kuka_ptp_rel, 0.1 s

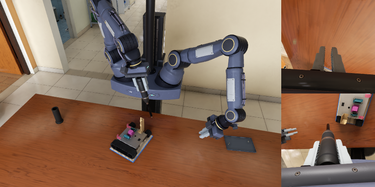R joints -43 28 -7 91 -2 62 44, 411 61 346, 4 28 -96, -11 -95 -28, 32. L joints 46 42 9 91 -1 58 -116, 386 377 71, -9 -51 -85, 97 16 -20, 12. Torso joints 534. Base. Camera 1143 244 915, -76 -20 -62, -24 97 -1

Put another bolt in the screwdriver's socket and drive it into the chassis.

R: PTP_REL {A1 -0.20, A2 -0.35, A3 -1.70, A4 -0.02, A5 -0.77, A6 1.59, A7 3.91}
R: GRIP(0.0)
L: PTP_REL {A1 -0.01, A2 -0.92, A3 -1.90, A4 0.51, A5 -1.05, A6 -2.83, A7 2.39}
